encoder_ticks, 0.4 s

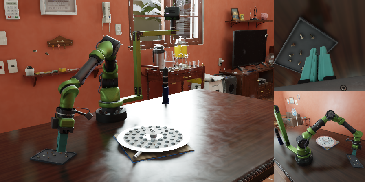R joints 26 48 -37 84 7 58 22, 310 -420 810, -5 -20 -98, 98 -20 -1, 6. Camera 1256 -786 1228, -77 60 -21, 62 79 -3
2342,2597,1631,3003,2128,2704,2296,6

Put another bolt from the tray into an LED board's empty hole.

2253,2553,1618,3072,2060,2618,2251,0
